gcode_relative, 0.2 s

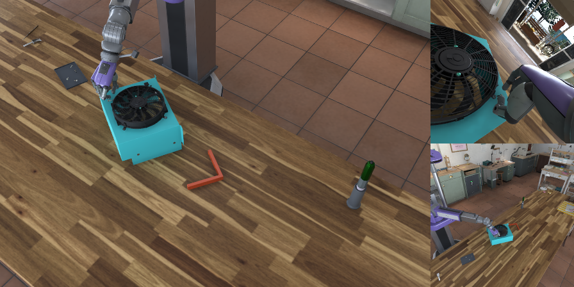R 706 363 156, 0 0 -100, 98 22 0, 2, tips 18 33 104, 18 63 105, 6 36 87, -8 31 78, -18 33 70. Base. Camera 1449 1380 1344, -51 -37 -77, -59 81 0

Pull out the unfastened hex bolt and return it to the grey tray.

G91 G1 X3.2 Y-1.9 Z-1.2 A-0.2 B0.0 C7.8 S1.8
